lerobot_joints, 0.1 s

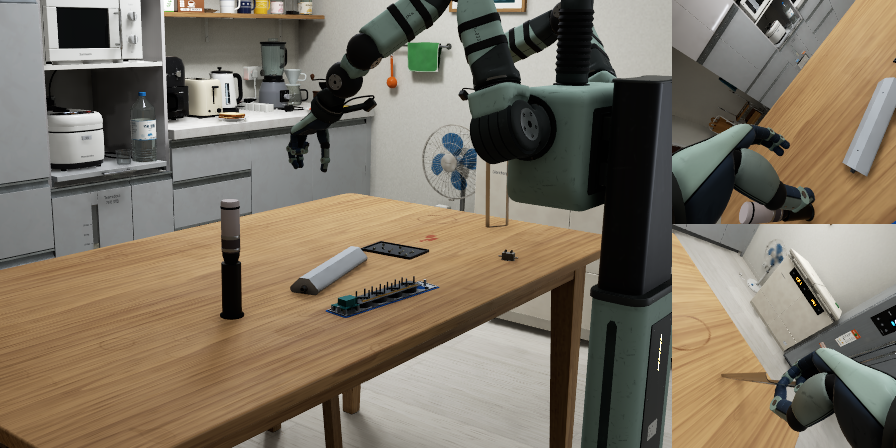R joints 147 30 6 92 63 -14 26, 484 -488 1024, 0 2 -100, 16 -99 -2, 0, tips 14 35 91, 16 42 91, 6 38 53, -8 36 47. L joints 161 -9 -32 125 -31 -5 -9, 468 291 1049, 0 0 -100, -100 -1 0, 55, tips 13 -6 104, 20 -73 105, 6 -73 105, -9 -34 55. Torso joints 713. Base. Camera -692 1575 1326, 63 -74 -23, -76 -65 1
{"right_j1.pos": 147.1, "right_j2.pos": 29.8, "right_j3.pos": 6.2, "right_j4.pos": 92.3, "right_j5.pos": 63.0, "right_j6.pos": -13.8, "right_j7.pos": 25.8, "right_grip.pos": 0, "right_thumb_x.pos": 14.1, "right_thumb_y.pos": 35.1, "right_thumb_z.pos": 90.6, "right_index_x.pos": 16.1, "right_index_y.pos": 41.7, "right_index_z.pos": 91.4, "right_middle_x.pos": 5.6, "right_middle_y.pos": 37.6, "right_middle_z.pos": 52.8, "right_ring_x.pos": -8.1, "right_ring_y.pos": 35.7, "right_ring_z.pos": 46.6, "left_j1.pos": 160.8, "left_j2.pos": -9.1, "left_j3.pos": -32.3, "left_j4.pos": 124.5, "left_j5.pos": -31.1, "left_j6.pos": -4.6, "left_j7.pos": -9.2, "left_grip.pos": 69, "left_thumb_x.pos": 13.0, "left_thumb_y.pos": -5.5, "left_thumb_z.pos": 104.5, "left_index_x.pos": 20.1, "left_index_y.pos": -73.4, "left_index_z.pos": 105.2, "left_middle_x.pos": 5.6, "left_middle_y.pos": -73.3, "left_middle_z.pos": 105.0, "left_ring_x.pos": -8.6, "left_ring_y.pos": -33.8, "left_ring_z.pos": 55.5, "t1.pos": 712.7, "forward.pos": 0.0, "left.pos": 0.0, "turn_left.pos": 0.0}

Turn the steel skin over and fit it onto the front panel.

{"right_j1.pos": 145.4, "right_j2.pos": 28.1, "right_j3.pos": 10.2, "right_j4.pos": 99.2, "right_j5.pos": 63.9, "right_j6.pos": -12.0, "right_j7.pos": 34.4, "right_grip.pos": 0, "right_thumb_x.pos": 15.9, "right_thumb_y.pos": 42.3, "right_thumb_z.pos": 86.1, "right_index_x.pos": 17.6, "right_index_y.pos": 34.9, "right_index_z.pos": 86.9, "right_middle_x.pos": 5.6, "right_middle_y.pos": 37.5, "right_middle_z.pos": 53.1, "right_ring_x.pos": -8.2, "right_ring_y.pos": 35.1, "right_ring_z.pos": 47.6, "left_j1.pos": 160.5, "left_j2.pos": -9.2, "left_j3.pos": -32.0, "left_j4.pos": 124.1, "left_j5.pos": -30.9, "left_j6.pos": -4.7, "left_j7.pos": -8.8, "left_grip.pos": 68, "left_thumb_x.pos": 13.0, "left_thumb_y.pos": -5.4, "left_thumb_z.pos": 104.5, "left_index_x.pos": 20.1, "left_index_y.pos": -73.6, "left_index_z.pos": 105.2, "left_middle_x.pos": 5.6, "left_middle_y.pos": -73.5, "left_middle_z.pos": 105.0, "left_ring_x.pos": -8.6, "left_ring_y.pos": -34.0, "left_ring_z.pos": 55.1, "t1.pos": 712.4, "forward.pos": 0.1, "left.pos": 0.0, "turn_left.pos": 0.0}
